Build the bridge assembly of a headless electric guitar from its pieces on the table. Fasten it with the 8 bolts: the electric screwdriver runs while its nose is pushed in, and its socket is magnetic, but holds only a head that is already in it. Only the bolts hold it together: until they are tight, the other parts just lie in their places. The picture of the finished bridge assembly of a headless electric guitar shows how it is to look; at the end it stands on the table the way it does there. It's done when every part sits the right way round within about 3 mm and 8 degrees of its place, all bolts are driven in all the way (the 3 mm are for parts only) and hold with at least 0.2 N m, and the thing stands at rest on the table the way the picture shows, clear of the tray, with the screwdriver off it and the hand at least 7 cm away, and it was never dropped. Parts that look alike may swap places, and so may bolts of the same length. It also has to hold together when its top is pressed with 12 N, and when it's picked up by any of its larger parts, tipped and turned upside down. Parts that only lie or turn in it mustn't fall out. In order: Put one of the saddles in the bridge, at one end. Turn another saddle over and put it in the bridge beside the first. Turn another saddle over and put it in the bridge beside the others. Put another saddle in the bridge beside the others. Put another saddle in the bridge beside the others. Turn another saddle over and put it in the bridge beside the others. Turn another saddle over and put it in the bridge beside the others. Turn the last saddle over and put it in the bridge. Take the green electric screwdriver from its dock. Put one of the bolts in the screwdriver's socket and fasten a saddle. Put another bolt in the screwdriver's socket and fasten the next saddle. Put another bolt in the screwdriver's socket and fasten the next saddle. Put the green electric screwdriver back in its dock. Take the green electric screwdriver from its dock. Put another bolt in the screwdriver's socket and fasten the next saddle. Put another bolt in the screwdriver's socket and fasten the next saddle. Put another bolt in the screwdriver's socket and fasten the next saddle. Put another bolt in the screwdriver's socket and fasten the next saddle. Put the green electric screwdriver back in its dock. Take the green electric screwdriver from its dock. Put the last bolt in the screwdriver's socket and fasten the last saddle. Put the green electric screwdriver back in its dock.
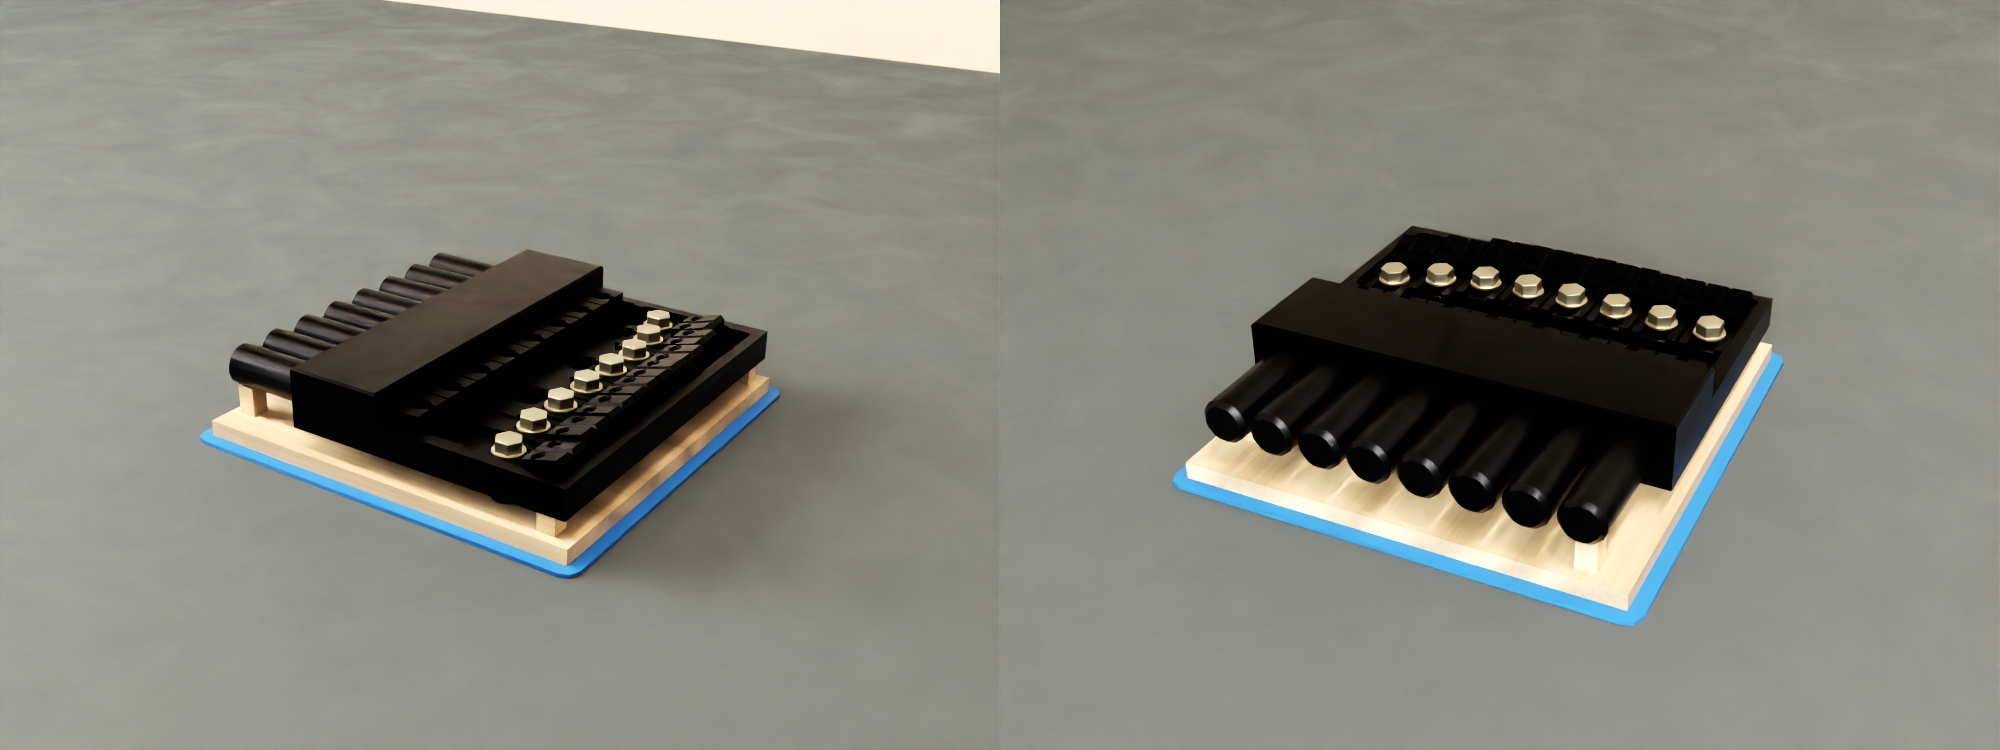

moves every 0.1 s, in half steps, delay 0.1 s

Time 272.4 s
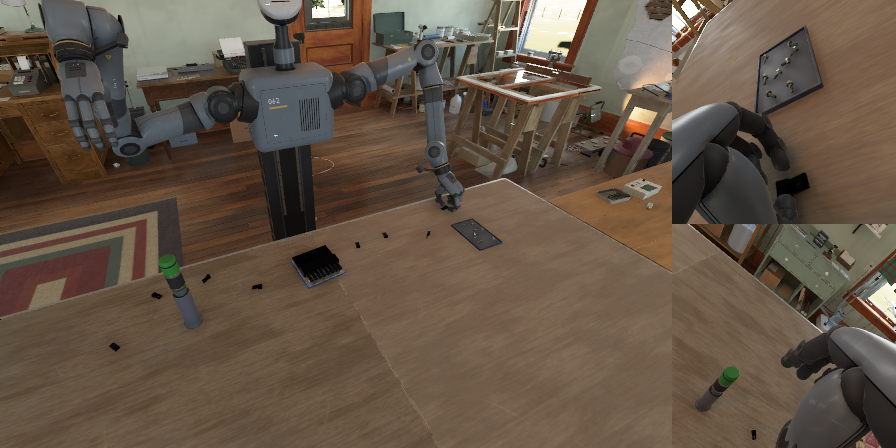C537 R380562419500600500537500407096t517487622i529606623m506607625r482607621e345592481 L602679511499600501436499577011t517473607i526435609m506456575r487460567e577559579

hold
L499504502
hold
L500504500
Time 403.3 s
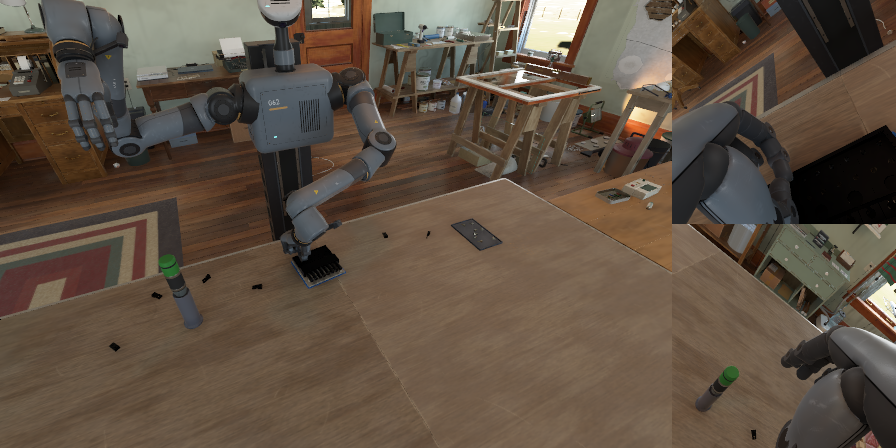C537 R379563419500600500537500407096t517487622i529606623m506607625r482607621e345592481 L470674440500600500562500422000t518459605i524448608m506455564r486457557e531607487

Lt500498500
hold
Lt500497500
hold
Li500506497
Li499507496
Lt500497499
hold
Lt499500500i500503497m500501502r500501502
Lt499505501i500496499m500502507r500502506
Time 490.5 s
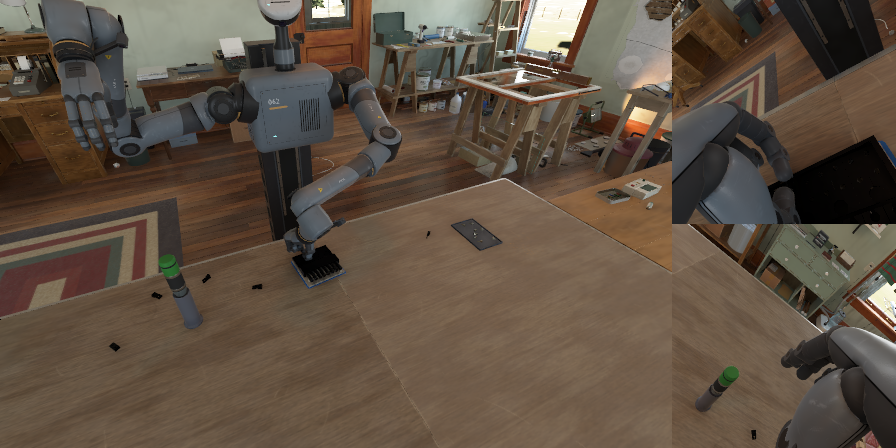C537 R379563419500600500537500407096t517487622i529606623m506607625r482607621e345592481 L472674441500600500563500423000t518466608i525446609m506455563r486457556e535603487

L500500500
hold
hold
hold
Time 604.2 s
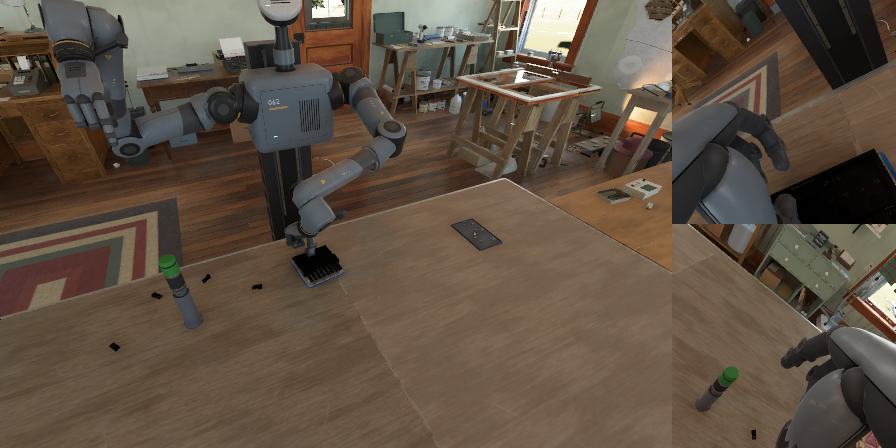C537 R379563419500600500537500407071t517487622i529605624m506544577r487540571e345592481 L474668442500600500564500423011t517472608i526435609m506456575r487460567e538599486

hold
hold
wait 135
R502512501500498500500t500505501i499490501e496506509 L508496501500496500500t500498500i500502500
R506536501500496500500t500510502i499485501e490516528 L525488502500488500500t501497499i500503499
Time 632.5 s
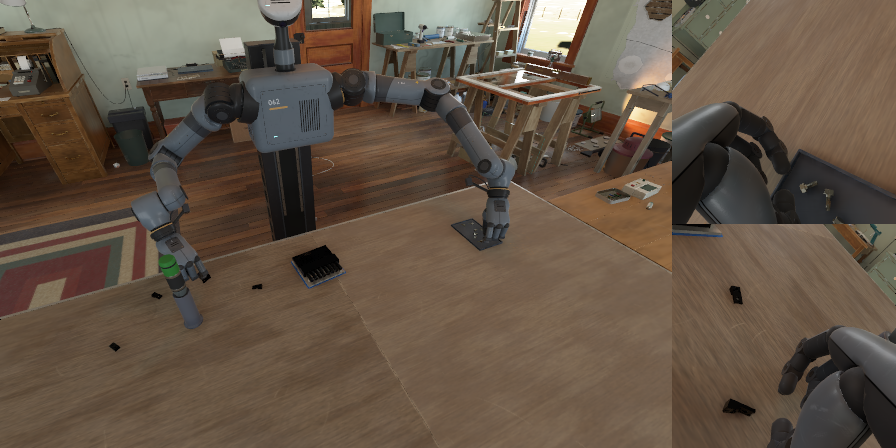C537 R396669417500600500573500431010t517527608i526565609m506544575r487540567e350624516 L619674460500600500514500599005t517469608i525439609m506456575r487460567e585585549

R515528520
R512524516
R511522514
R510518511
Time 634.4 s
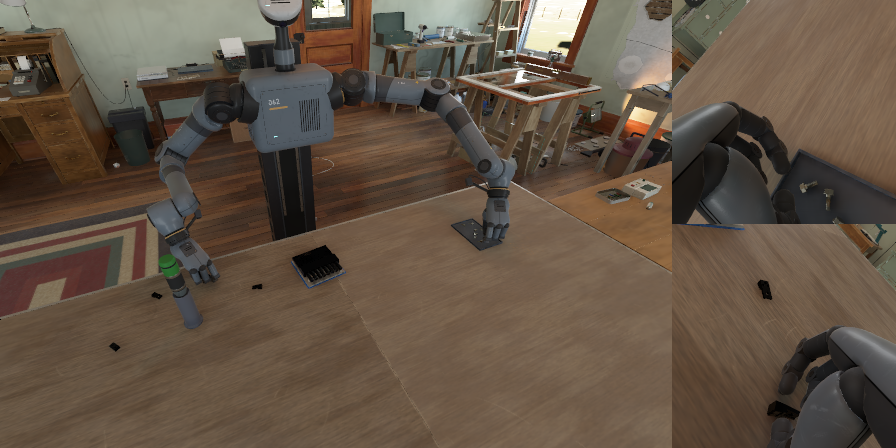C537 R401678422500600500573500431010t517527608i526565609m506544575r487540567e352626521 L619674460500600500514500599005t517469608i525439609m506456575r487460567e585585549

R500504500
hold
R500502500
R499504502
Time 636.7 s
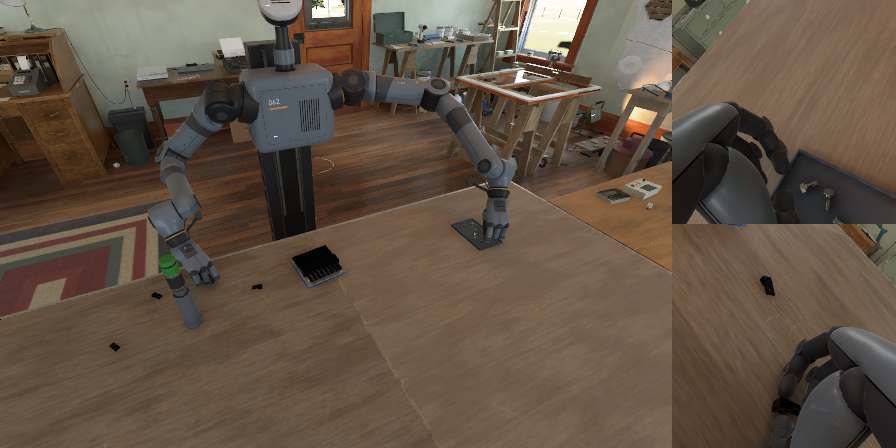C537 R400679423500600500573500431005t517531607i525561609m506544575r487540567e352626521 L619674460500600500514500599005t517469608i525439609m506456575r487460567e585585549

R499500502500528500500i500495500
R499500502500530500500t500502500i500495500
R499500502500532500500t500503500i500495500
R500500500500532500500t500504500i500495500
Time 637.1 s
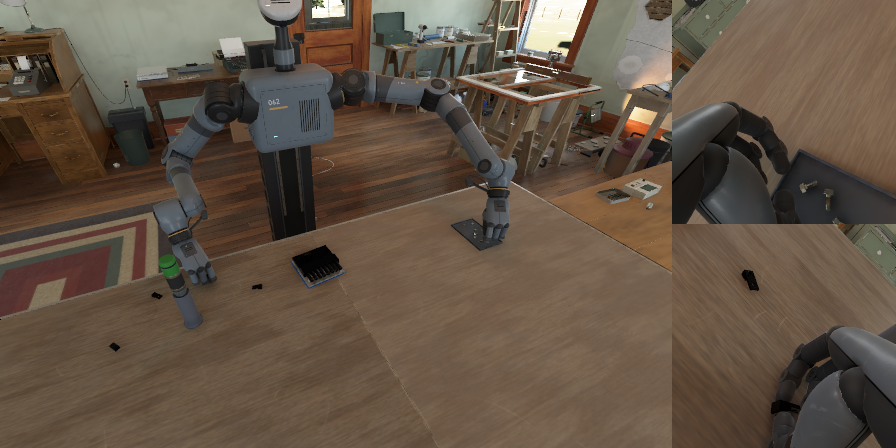C537 R400679422500600501559500419000t518533608i525556609m506544575r487540567e356630525 L619674460500600500514500599005t517469608i525439609m506456575r487460567e585585549

R498498499500530500500t500500499i500499500
R498500499499530502500t501502499i500498498m500500499r500500499
R500502500499532502500t501503498i500497497m500500497r500500497
R499500502500532500500t501505498i500496497
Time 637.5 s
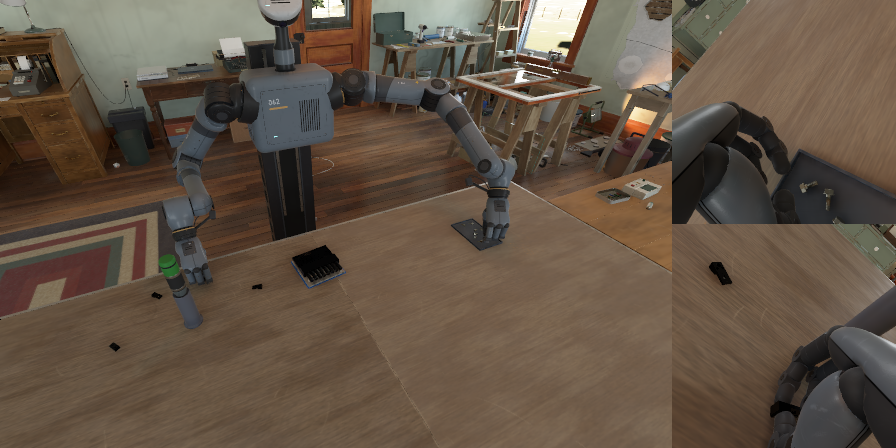C537 R400679422500600500539500408000t517534607i525554609m506544575r487540567e362635529 L619674460500600500514500599005t517469608i525439609m506456575r487460567e585585549

R499498502500530500500i500496498m500500497r500500497
R499500502500530500500m500500497r500500497
R502500501500524500500t500502499i500498499m500500499r500500499
Rt500499500i500501500m500500502r500500502
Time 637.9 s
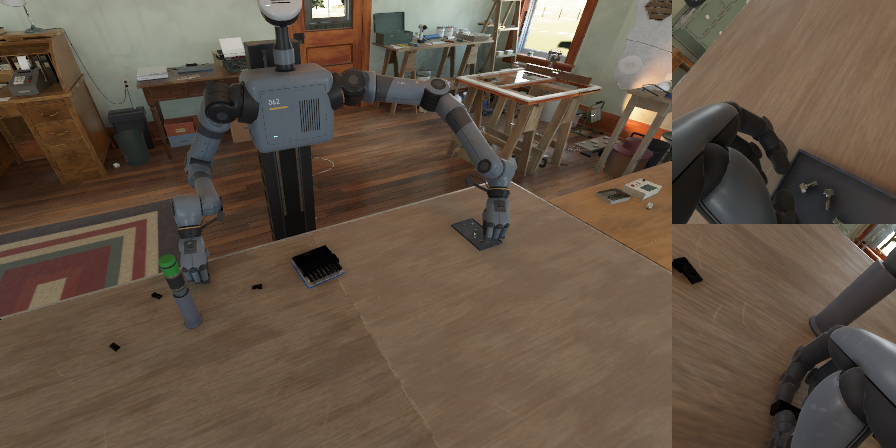C537 R400679422501600500516500401000t517534607i524553609m506544571r487541563e370640532 L619674460500600500514500599005t517469608i525439609m506456575r487460567e585585549

R500500500
Rt500498500i500502500
Rt500497500i500502500
Rt500496500i500504500
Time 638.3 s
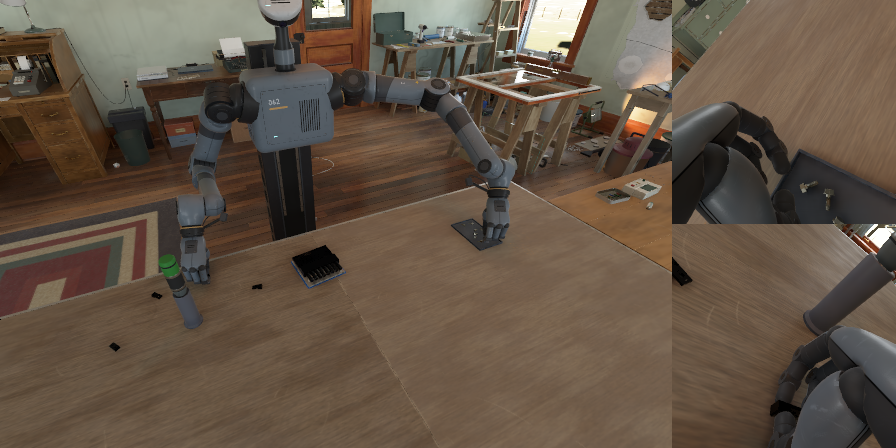C537 R400679422501600500511500401000t517533607i525555609m506544573r487541565e372641533 L619674460500600500514500599005t517469608i525439609m506456575r487460567e585585549

Rt500493500i501510500m500500501r500500501
Rt500496500
Rm500500502r500500501
Rr500500501
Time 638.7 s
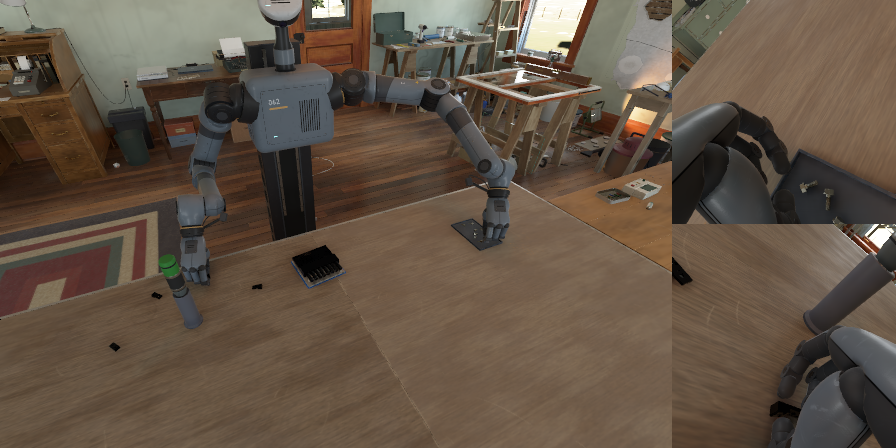C537 R400679422500600500512500401010t517527607i525563609m506544573r487541565e372641533 L619674460500600500514500599005t517469608i525439609m506456575r487460567e585585549

R500494500
R499488497
R499478497
R500470500
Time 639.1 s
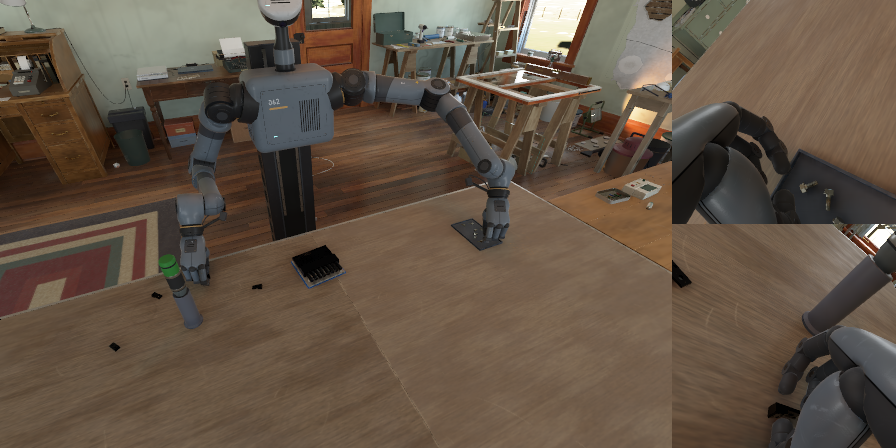C537 R400678422500600500512500401011t517527607i526565609m506544575r487541566e371640532 L619674460500600500514500599005t517469608i525439609m506456575r487460567e585585549

R500474500
hold
hold
R500500500
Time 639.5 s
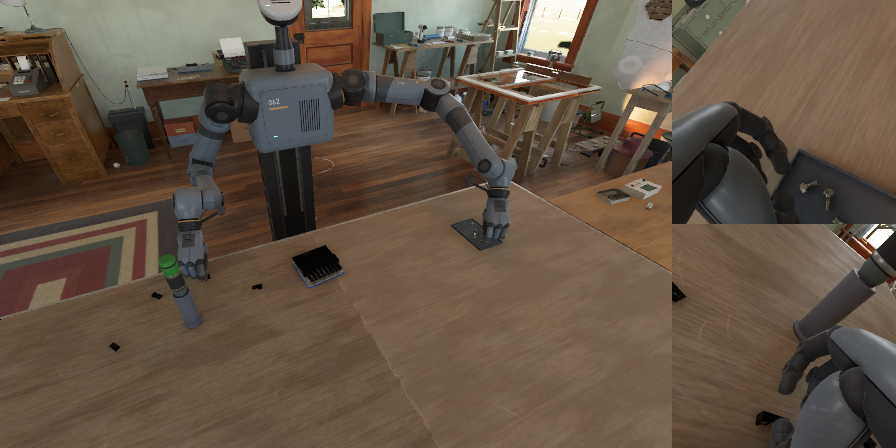C537 R400673422500600500512500401011t517527607i526565609m506544575r487541566e370640531 L619674460500600500514500599005t517469608i525439609m506456575r487460567e585585549

hold
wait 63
R498484499500494500500
R498466499500486500500
R496460498500476500500
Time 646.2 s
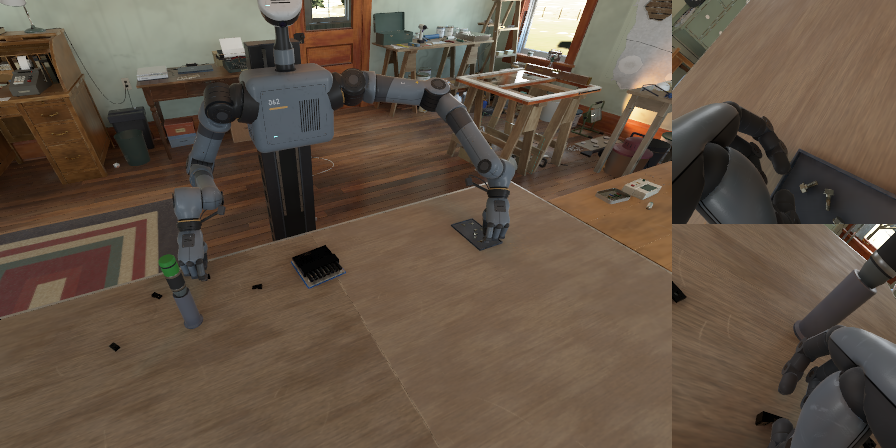C537 R400672422500600500513500401011t517527607i526565609m506544575r487541566e370640531 L619674460500600500514500599005t517469608i525439609m506456575r487460567e585585549

R497464497500468500500
R498468495500464500500
R498476495500462500500
R497486497500462500500
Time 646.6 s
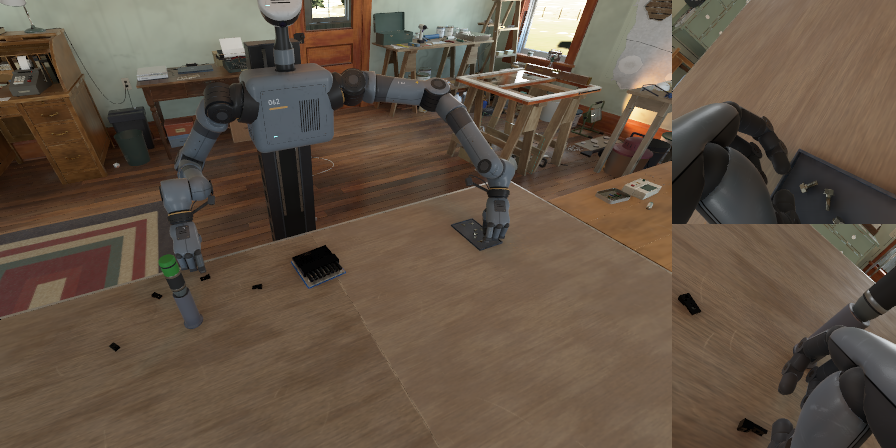C537 R399664422500600500534500406011t517527607i526565609m506544575r487541566e362635527 L619674460500600500514500599005t517469608i525439609m506456575r487460567e585585549

R497494497500464500500
R497498497500464500500
R497498497501462498500
R497500497501462498500
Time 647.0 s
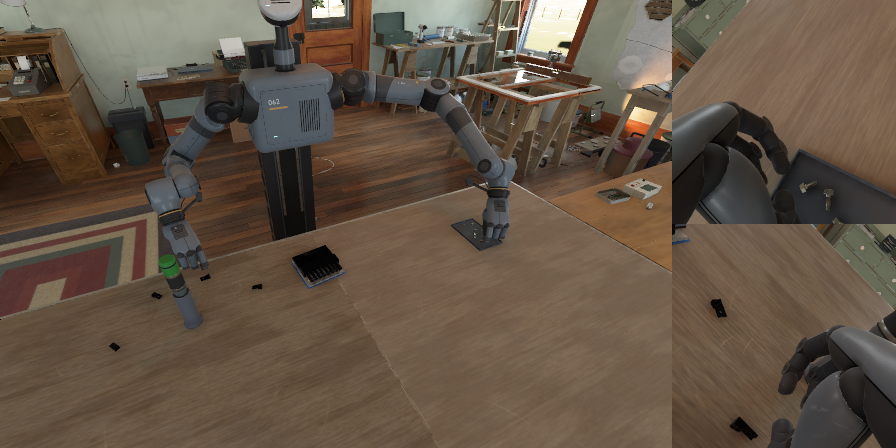C537 R399662421499600500559500419011t517527607i526565609m506544575r487541566e355630523 L619674460500600500514500599005t517469608i525439609m506456575r487460567e585585549

R497500497500464500500
R497500497500464500500
R497500497500462500500e491492470
R498500495500462500500
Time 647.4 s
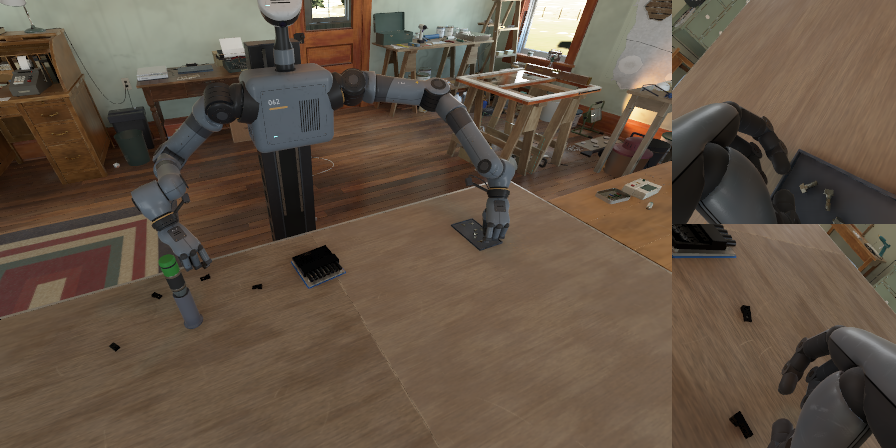C537 R398662421500600500579500439011t517527607i526565609m506544575r487541566e351626517 L619674460500600500514500599005t517469608i525439609m506456575r487460567e585585549

R498500495500462500500
R497500497501462498500
R497500497501464498500
R497500497500464500500
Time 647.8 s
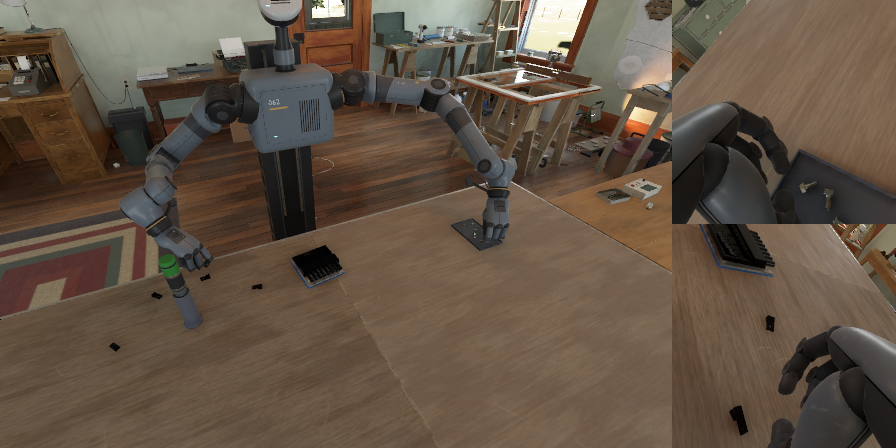C537 R398662420500600500593500464011t517527607i526565609m506544575r487541566e350624510 L619674460500600500514500599005t517469608i525439609m506456575r487460567e585585549

R498500495500462500500
R497506497502462501500
R495514496502464501500
R495522496500464500500
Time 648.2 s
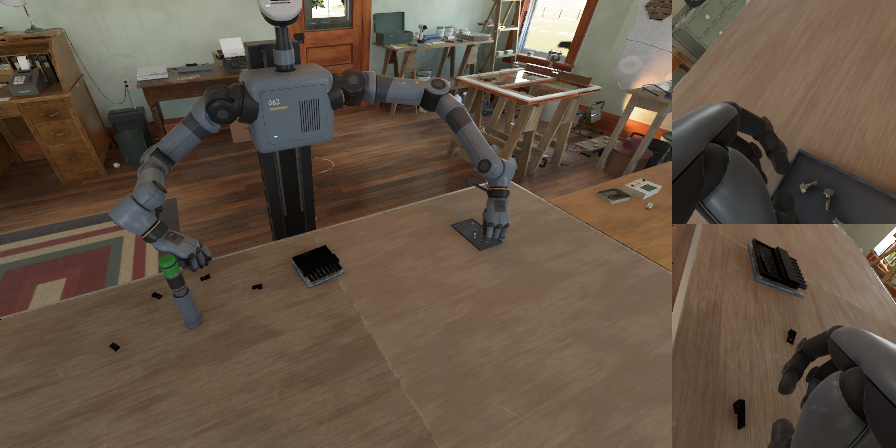C537 R397663419500600500600500491011t517527607i526565609m506544575r487541566e350622502 L619674460500600500514500599005t517469608i525439609m506456575r487460567e585585549

R497526497500462500500
R498532499500468500500
R498536499500478500500
R500526500500488500500
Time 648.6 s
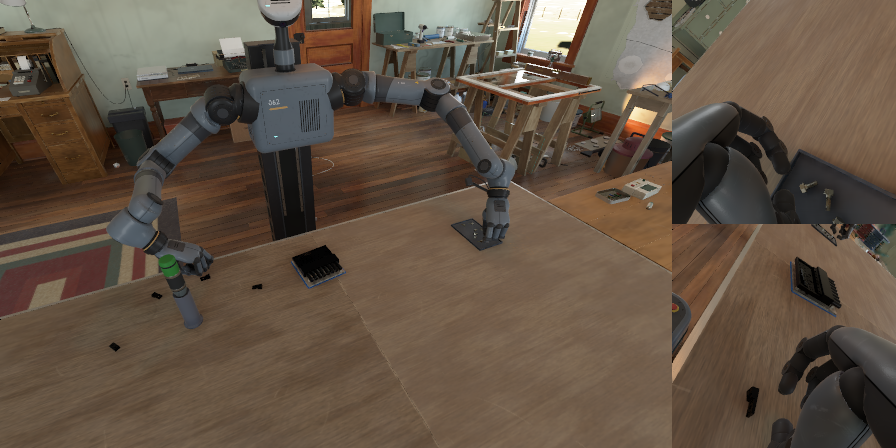C537 R396669419500600500599500517011t517527607i526565609m506544575r487541566e351621495 L619674460500600500514500599005t517469608i525439609m506456575r487460567e585585549

R500510500
R500502500
hold
hold
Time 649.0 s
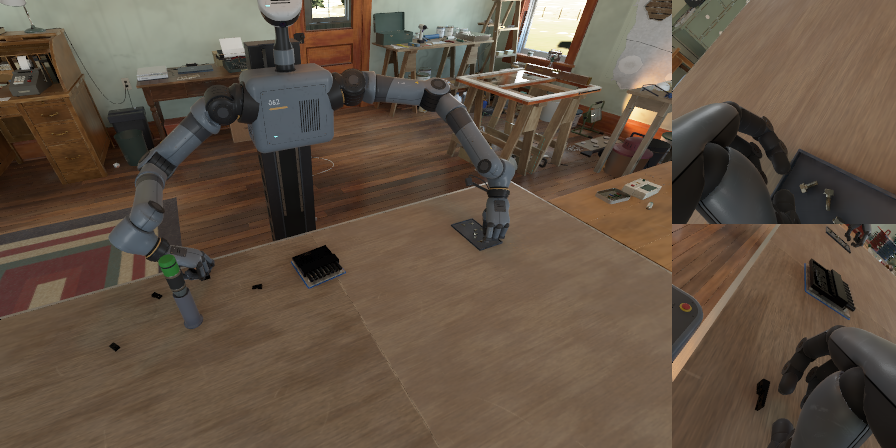C537 R396672419500600500597500522011t517527607i526565609m506544575r487541566e352622494 L619674460500600500514500599005t517469608i525439609m506456575r487460567e585585549

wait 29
R499502508
R495502517
R493504521500502500500
R494506524
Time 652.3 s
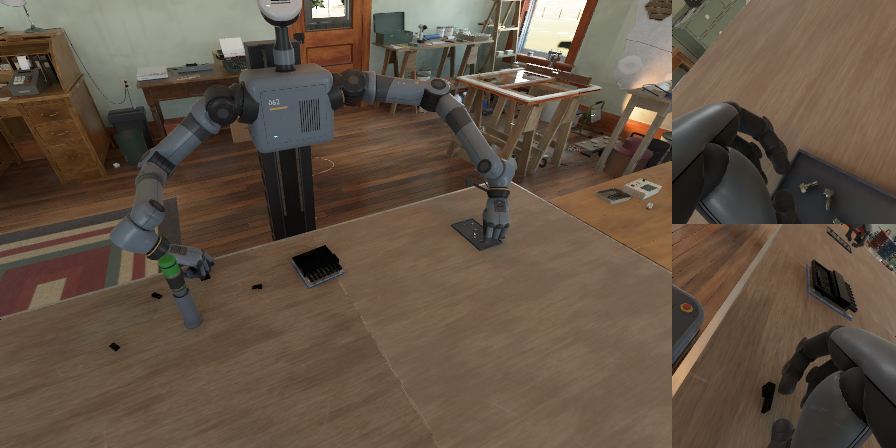C537 R395672421500600500598500522011t517527607i526565609m506544575r487541566e351622496 L619674460500600500514500599005t517469608i525439609m506456575r487460567e585585549

R494506524
R495506522
R496512514
R500520504
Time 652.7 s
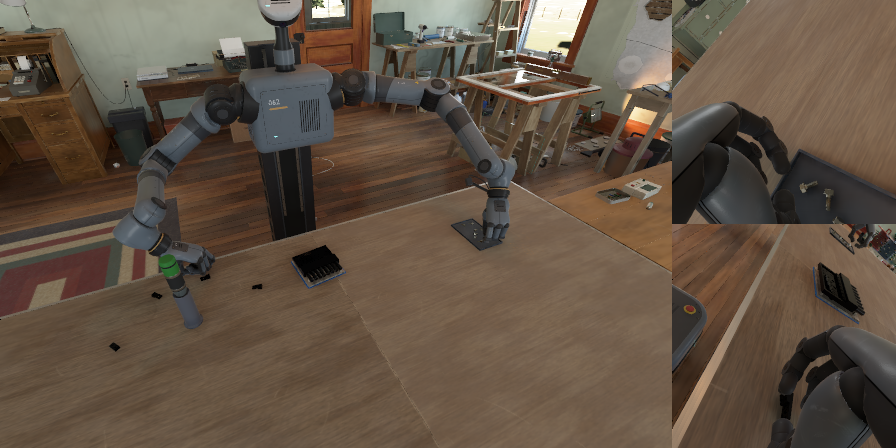C537 R394674426500600500598500521011t517527607i526565609m506544575r487541566e350622501 L619674460500600500514500599005t517469608i525439609m506456575r487460567e585585549

R501524498
R500520496
R501510494
R506502492
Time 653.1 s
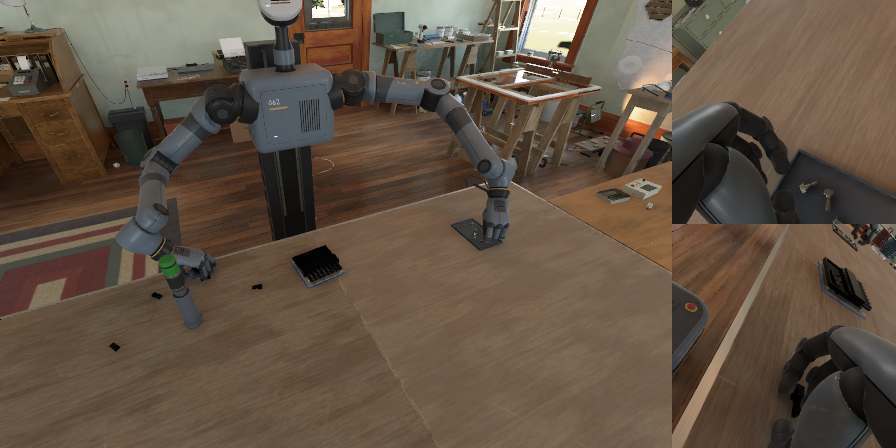C537 R394678425500600501598500521011t517527607i526565609m506544575r487541566e351623501 L619674460500600500514500599005t517469608i525439609m506456575r487460567e585585549

R507500488
R506500487
R501492492
R501482498
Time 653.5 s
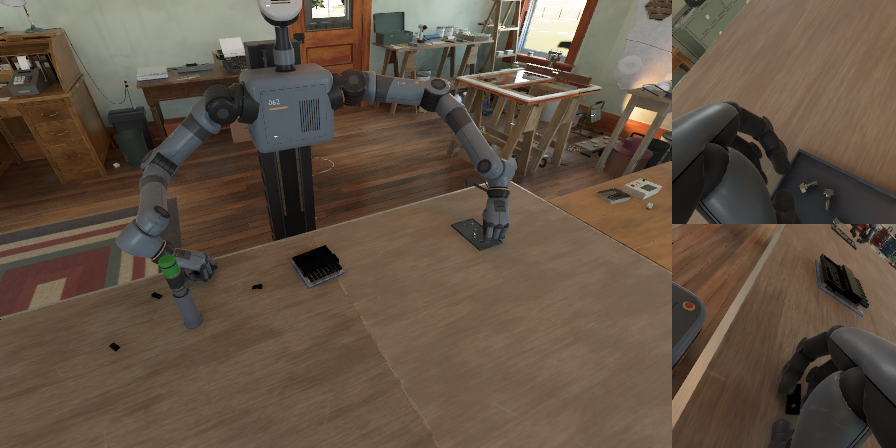C537 R396678423500600501598500521011t517527607i526565609m506544575r487541566e352623498 L619674460500600500514500599005t517469608i525439609m506456575r487460567e585585549

R510480498
R524482491
R532486486
R532486486
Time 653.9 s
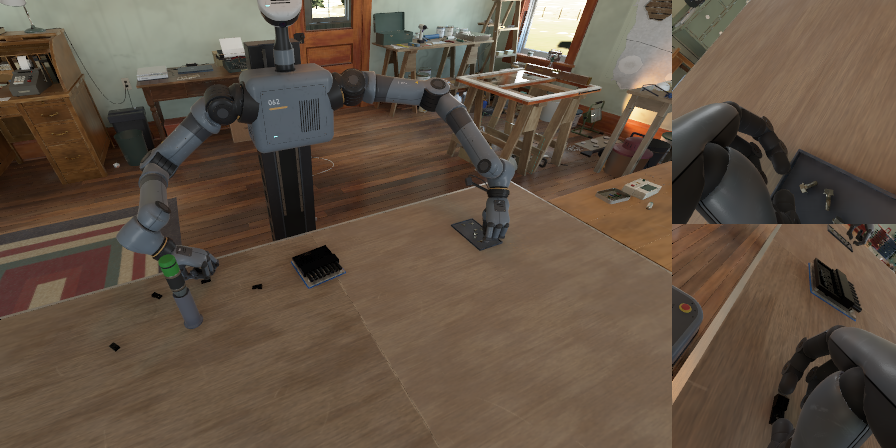C537 R399674422500600500598500521011t517527607i526565609m506544575r487541566e352623497 L619674460500600500514500599005t517469608i525439609m506456575r487460567e585585549

R522490490
hold
R502498501
hold
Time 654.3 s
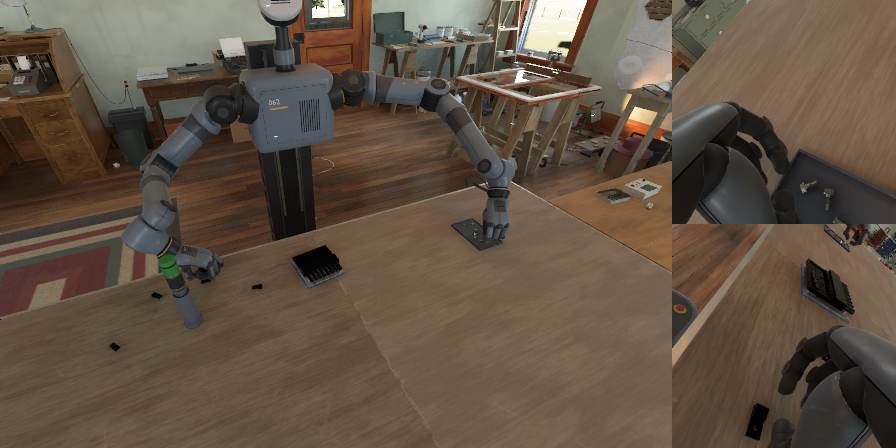C537 R403673420500600500598500521011t517527607i526565609m506544575r487541566e353623494 L619674460500600500514500599005t517469608i525439609m506456575r487460567e585585549

R500500500
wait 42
R498504504t501502499i500498499m500500499r500500499
R498506505t501504499i500496499m500500497r500500497
R498506505
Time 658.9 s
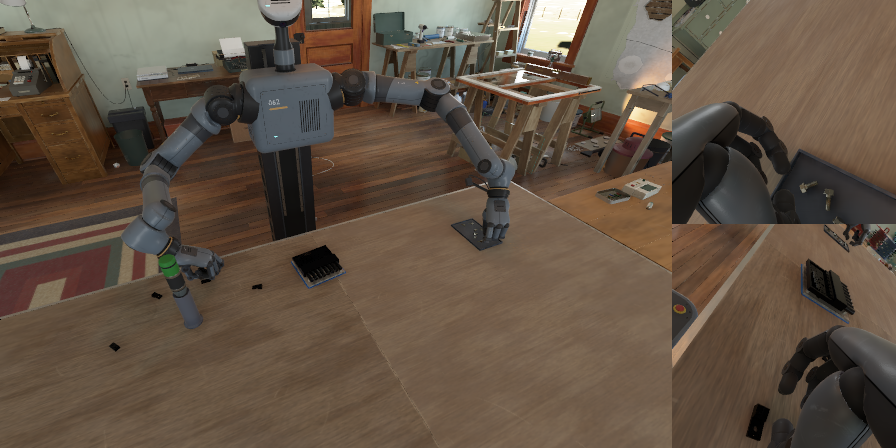C537 R403673420500600500598500521010t517527607i526565609m506544575r487541566e353623494 L619674460500600500514500599005t517469608i525439609m506456575r487460567e585585549

R498506504t500503500m500500497r500500497
R500508504t499499501i500502501m500499500r500500499
R500508504m500500503r500500503
R500506504
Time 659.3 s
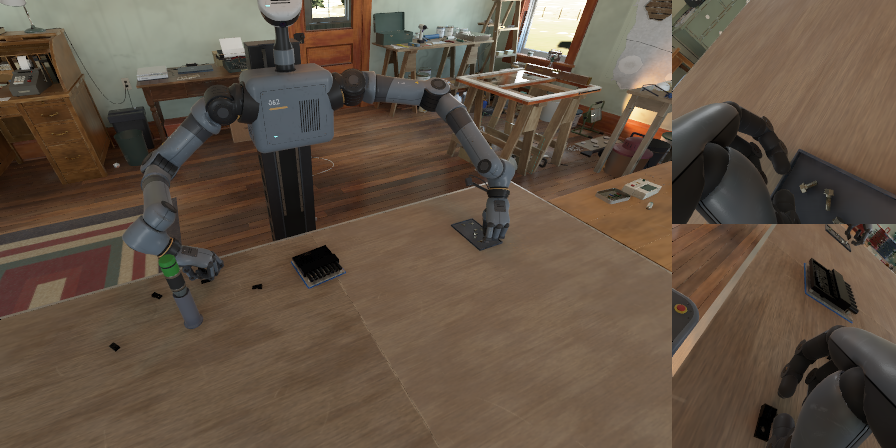C537 R402675421500600500598500521005t518531607i525562608m506544571r487541563e353624495 L619674460500600500514500599005t517469608i525439609m506456575r487460567e585585549

R500506504r500500503
R499508502
R499508502
R500508500
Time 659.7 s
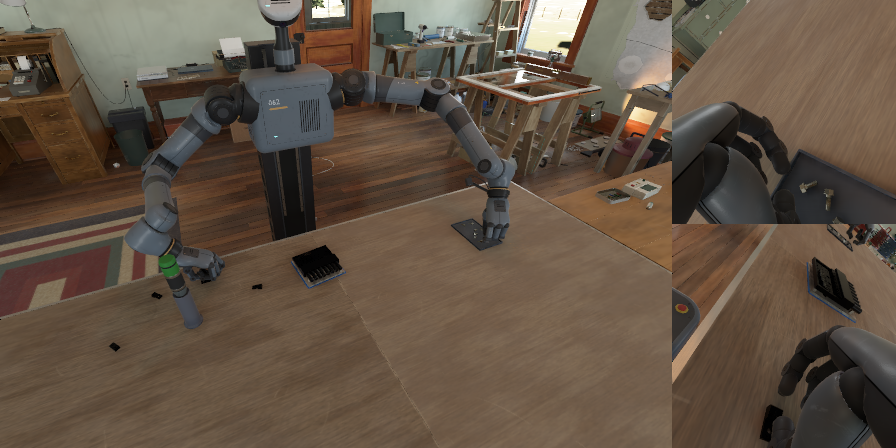C537 R402676422500600500598500521008t517529607i525564609m506544575r487541566e353624496 L619674460500600500514500599005t517469608i525439609m506456575r487460567e585585549

R500508500
R500506500
R500504500
hold
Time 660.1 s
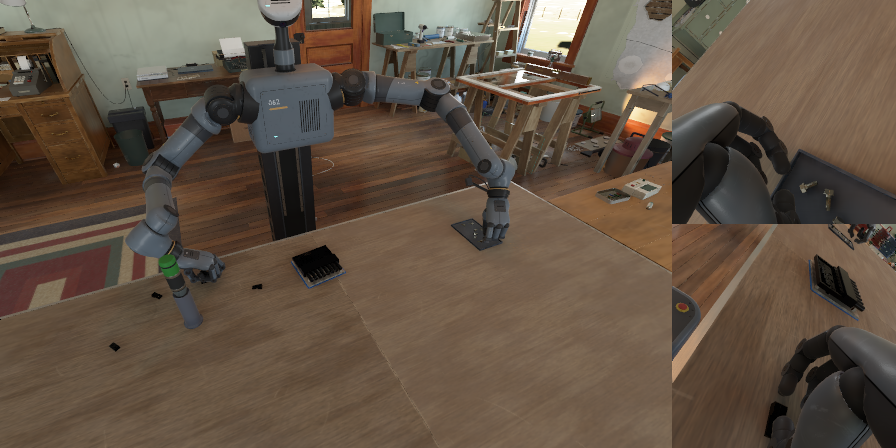C537 R402678422500600500598500521008t517529607i525564609m506544575r487541566e353625496 L619674460500600500514500599005t517469608i525439609m506456575r487460567e585585549

R500502500
R499504502
R499504502
R500504500
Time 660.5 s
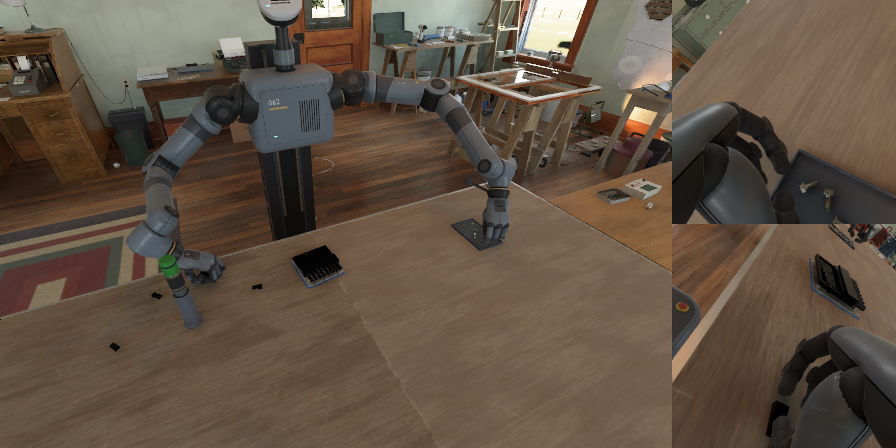C537 R402678422500600500598500521008t517529607i525564609m506544575r487541566e354625496 L619674460500600500514500599005t517469608i525439609m506456575r487460567e585585549

R500504500
hold
R500504500
R500500500
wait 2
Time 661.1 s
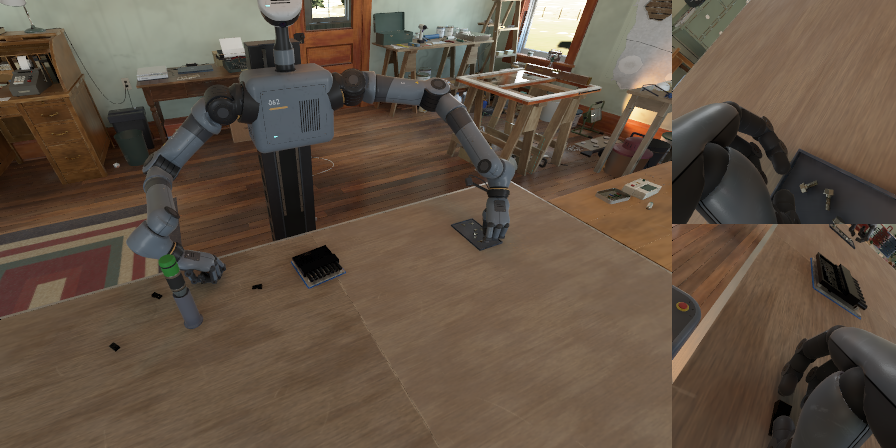C537 R402679422500600500598500521008t517529607i525564609m506544575r487541566e354625496 L619674460500600500514500599005t517469608i525439609m506456575r487460567e585585549

Rt500500501
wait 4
Rt501499500
hold
Ri500499500
Rt500504500i500495500
R500502500
Ri499495500
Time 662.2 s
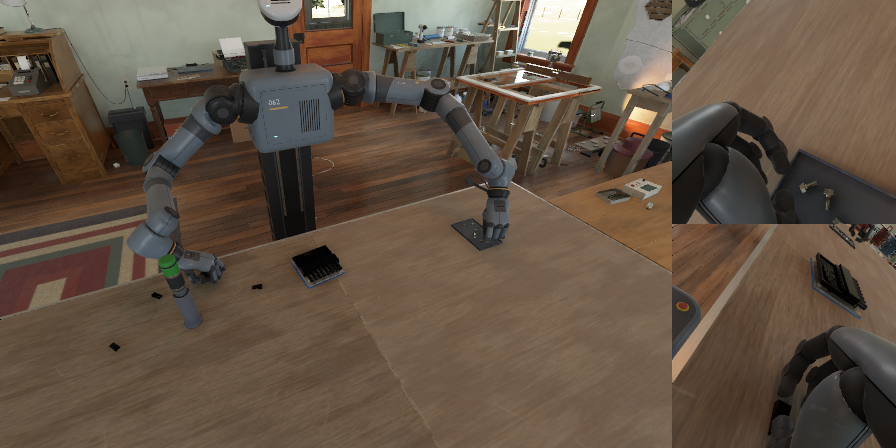C537 R402679422500600500598500521005t518531607i525561609m506544575r487541566e354625496 L619674460500600500514500599005t517469608i525439609m506456575r487460567e585585549

Rt500502500i500495500
Ri500495500
Rt499502500i500501500
Rt499500501i500501500
Rt500501500i500497499
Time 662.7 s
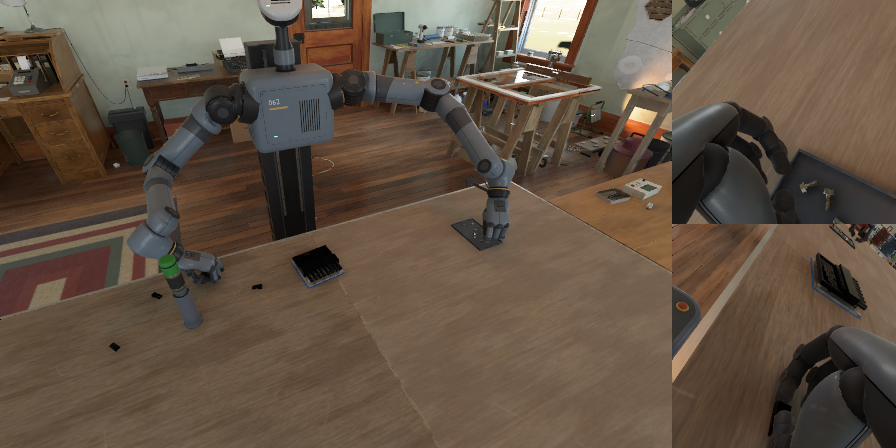C537 R402679422500600500598500521000t518534607i525557609m506544575r487541566e354625496 L619674460500600500514500599005t517469608i525439609m506456575r487460567e585585549

Rt500502499i499495498m500500497r500500498
Rr500500497
Rt500503499i499495498m500500497
Rm500500497r500500497
Rm500500497
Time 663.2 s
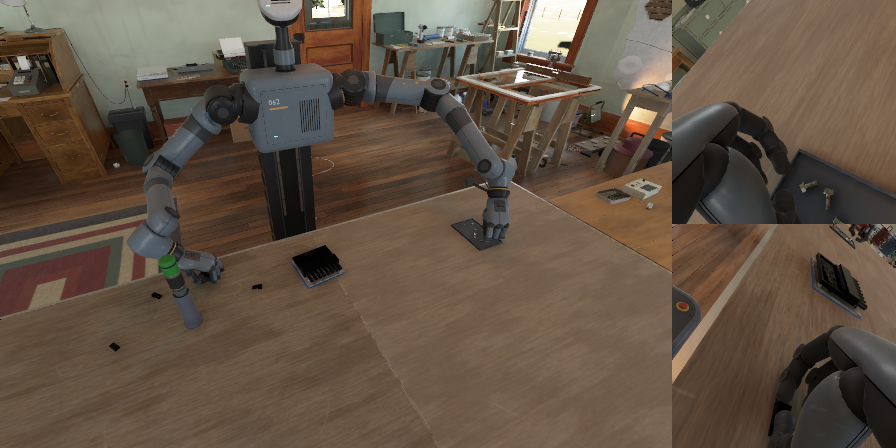C537 R402679422500600500598500521000t517534607i525556609m506544572r487541564e354625496 L619674460500600500514500599005t517469608i525439609m506456575r487460567e585585549

Rt501504498i500495497m500500497r500500497
Rt501505498i500494497m500500497
Rm500500497r500501497
Rt501506497i500493496m500500497
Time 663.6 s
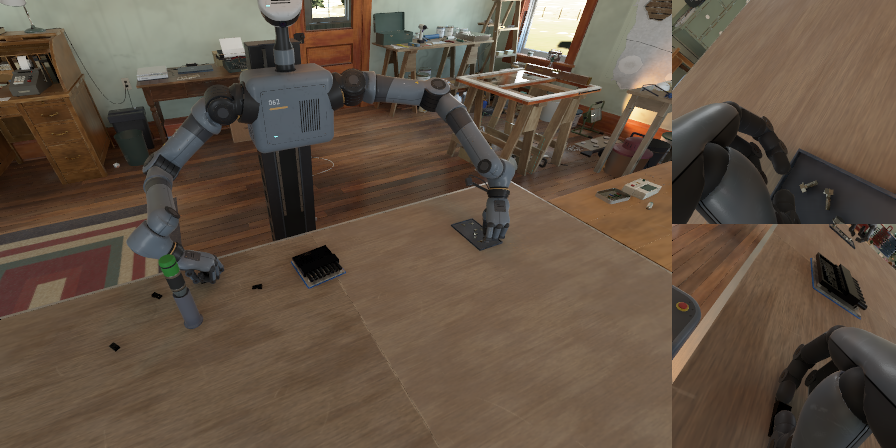C537 R402679422500600500598500521000t517534607i525556609m506544568r487541560e354625496 L619674460500600500514500599005t517469608i525439609m506456575r487460567e585585549

Rr500501498
R500498500m500501498r500501498
R500494500m500501498
R500486500
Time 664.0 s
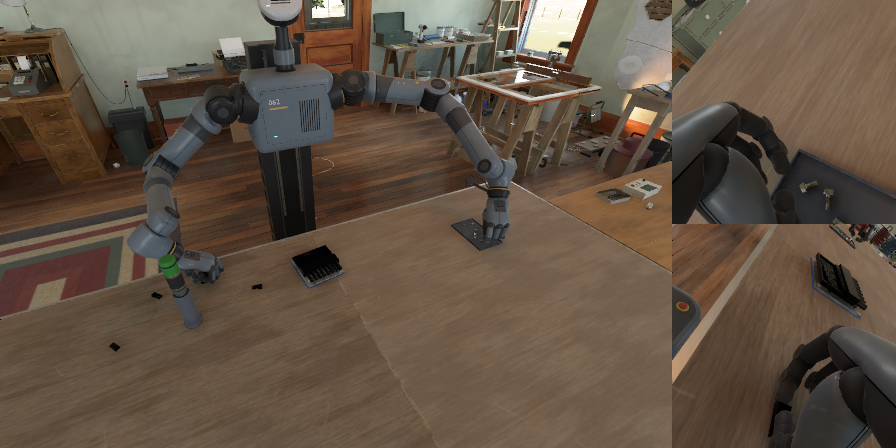C537 R402679422500600500598500521000t517534607i525556609m506545565r487542558e354625496 L619674460500600500514500599005t517469608i525439609m506456575r487460567e585585549

R502480501r500501499
R499476502
R497472501
R498478499
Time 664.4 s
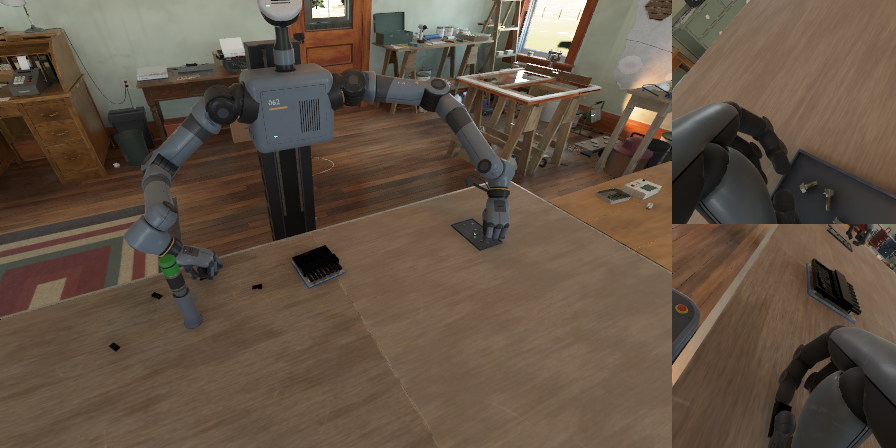C537 R402674422500600500598500521000t517534607i525556609m506545564r486543557e353624496 L619674460500600500514500599005t517469608i525439609m506456575r487460567e585585549

hold
hold
R500498500
hold
hold
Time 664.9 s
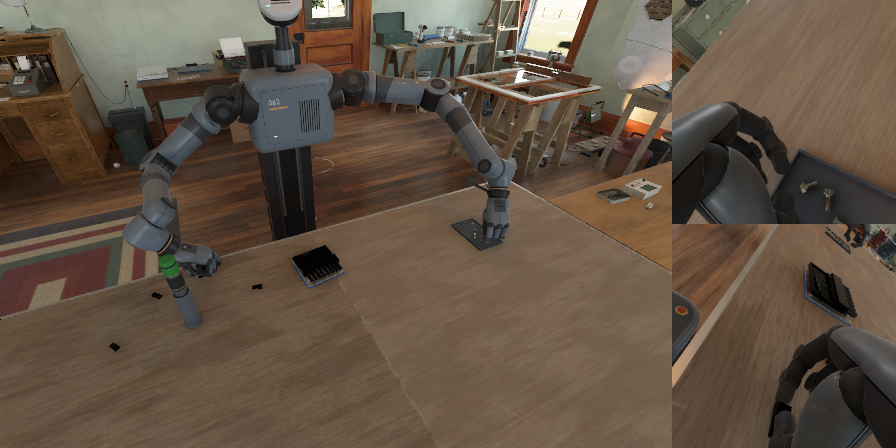C537 R402672422500600500598500521000t517534607i525556609m506545564r486543556e352623496 L619674460500600500514500599005t517469608i525439609m506456575r487460567e585585549

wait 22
Rt501507497
hold
hold
hold
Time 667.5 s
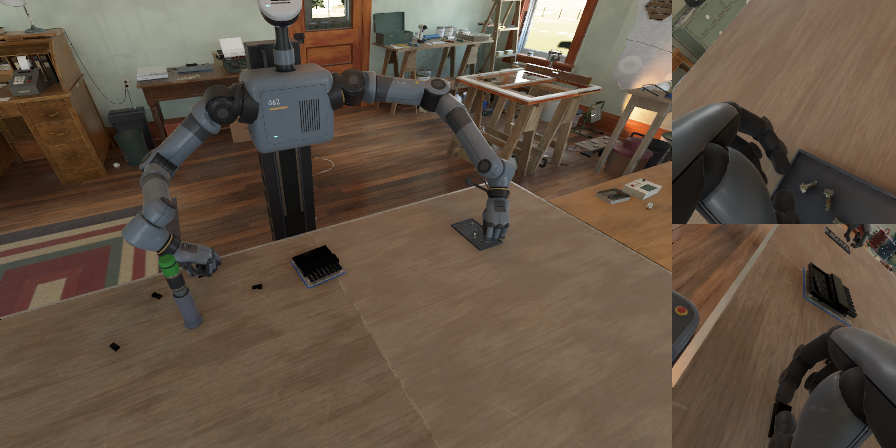C537 R402672422500600500598500521000t517534607i525556609m506545564r486543556e352623496 L619674460500600500514500599005t517469608i525439609m506456575r487460567e585585549

R507486503500496500500
R517466505500490500500
R534452508500482500500
R548452515500472500500t502507497
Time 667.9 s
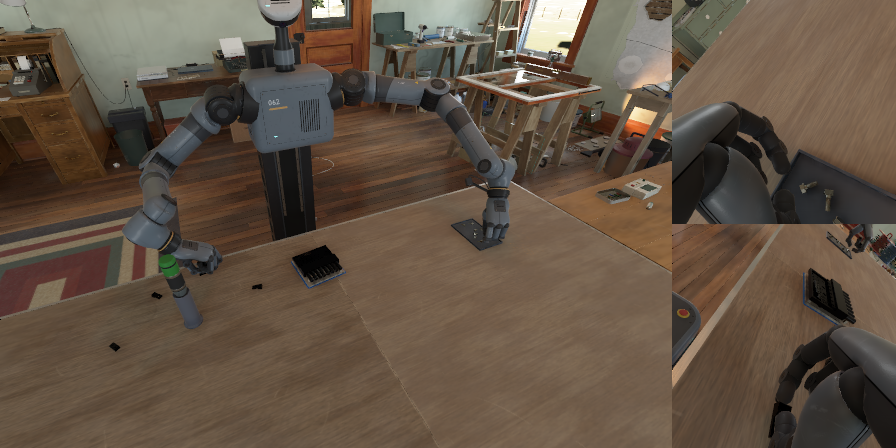C537 R404669423500600500597500525000t517534607i525556609m506545564r486543556e352622495 L619674460500600500514500599005t517469608i525439609m506456575r487460567e585585549

R557458519500464500500
R557468519500462500500t502507497i500493497
R557478519500462500500
R558488517500464500500
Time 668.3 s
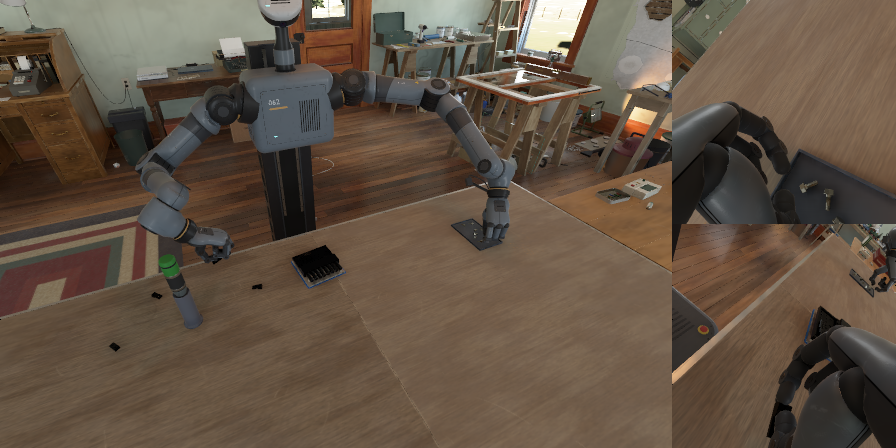C537 R415660426500600500588500547000t517534607i525554608m506545564r486543556e354621488 L619674460500600500514500599005t517469608i525439609m506456575r487460567e585585549

R560496518500464500500
R560500518503462499500t502508496
R562500519503462499500e525488450
R561500520500462500500
